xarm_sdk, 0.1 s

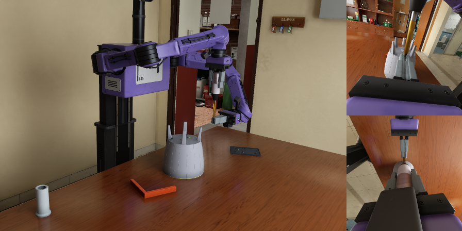R 499 29 361, 0 0 -100, 100 2 0, 35. L 501 39 195, -17 -99 0, -99 17 0, 3. Base. Camera 1288 -1297 619, -59 77 -26, 79 62 4
right.set_servo_cartesian([499.1, 29.0, 361.5, 179.9, 0.1, 91.1])
right.set_gripper_position(320)
left.set_servo_cartesian([501.4, 39.1, 195.0, 57.1, -89.9, 23.0])
left.set_gripper_position(23)
base.move(0.0, 0.0, 0.0)

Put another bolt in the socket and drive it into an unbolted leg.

right.set_servo_cartesian([498.4, 28.7, 360.6, 179.9, 0.1, 91.1])
right.set_gripper_position(231)
left.set_servo_cartesian([501.2, 39.6, 195.5, 35.8, -90.0, 44.4])
left.set_gripper_position(48)
